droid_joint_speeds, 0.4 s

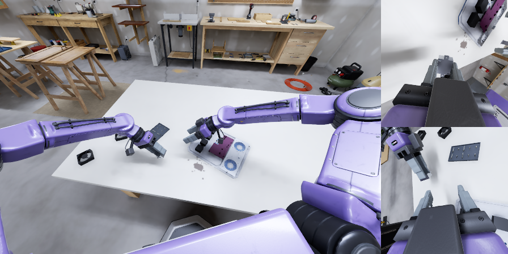R joints 125 49 37 114 -13 -24 -48, 498 -93 153, 20 74 -64, 86 -44 -23, 64. L joints 114 29 44 94 -5 -60 10, 469 58 103, -28 -54 -79, -36 -71 61, 34. Torso joints 701. Base. Camera 126 -17 654, 64 -15 -75, -22 -97 0

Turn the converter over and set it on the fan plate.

[-0.87, 0.20, 0.89, -0.10, 0.32, -0.03, -0.69, 0.36, -0.43, 0.18, 0.34, -0.27, 0.48, -0.31, -0.16, 0.69, -0.002, 0.000, 0.000, 0.000]
